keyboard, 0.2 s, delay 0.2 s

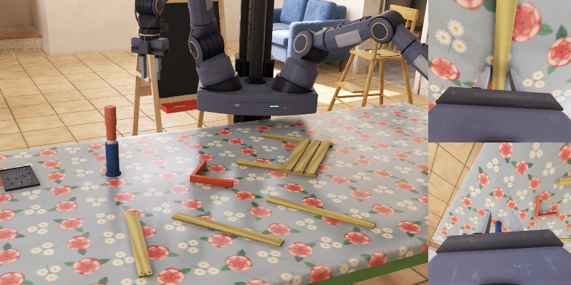R -195 422 1700, 0 100 0, 94 0 -35, 37. L 783 671 1661, 0 100 0, -73 0 68, 42. Base. Camera 1446, 1 36 93, 100 -2 0

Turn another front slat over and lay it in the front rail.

L> a1
